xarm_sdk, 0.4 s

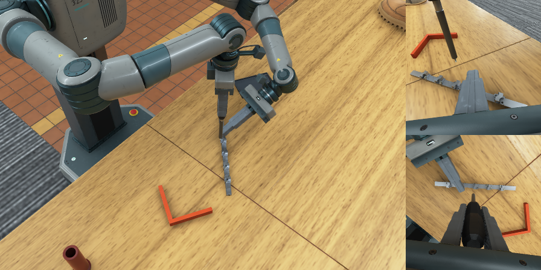R 643 10 230, 0 0 -100, 62 -79 0, 28. L 627 56 63, -29 -82 -48, -94 33 1, 0. Base. Camera 1058 -569 1020, -39 47 -79, 76 65 0
right.set_servo_cartesian([643.0, 10.0, 230.5, -179.9, -0.1, 38.2])
right.set_gripper_position(187)
left.set_servo_cartesian([626.8, 55.8, 63.1, 179.1, -61.0, -108.5])
left.set_gripper_position(0)
base.move(0.0, 0.0, 0.0)

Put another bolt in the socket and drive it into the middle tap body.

right.set_servo_cartesian([662.5, 7.3, 175.9, -180.1, -0.1, 38.2])
right.set_gripper_position(129)
left.set_servo_cartesian([628.7, 56.2, 44.2, 179.3, -58.2, -109.2])
